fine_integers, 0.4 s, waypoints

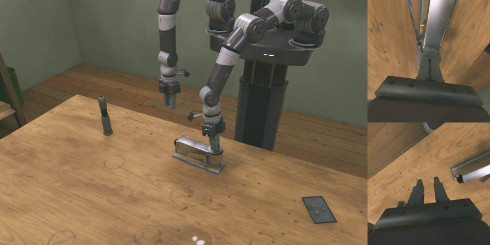R 353 -292 172, 0 0 -100, 32 95 0, 28. L 455 -20 106, 2 16 -99, -100 3 -1, 7. Base. Camera 1330 327 861, -72 -40 -56, -48 88 -1
35289,-29225,17242,5174,30981,-14,2798,45476,-1968,10637,-20950,21666,1591,680,0,0,0

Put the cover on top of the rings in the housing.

35276,-29250,17234,5175,30983,-15,2798,45451,-1728,10519,-20948,21675,1589,0,-2,13,-1
